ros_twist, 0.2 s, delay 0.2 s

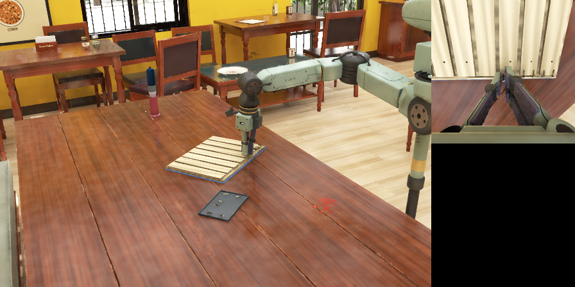R 573 -468 43, 2 -11 -99, -82 -57 5, 6. Base. Camera 1226 836 690, -35 -85 -39, -92 40 -5

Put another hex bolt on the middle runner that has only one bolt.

twist: {linear: {x: 0.000, y: -0.005, z: -0.013}, angular: {x: 0.00, y: 0.00, z: 0.00}}
gripper: {position: 0.000}
cmd_vel: {linear: {x: 0.000, y: 0.000}, angular: {z: 0.00}}
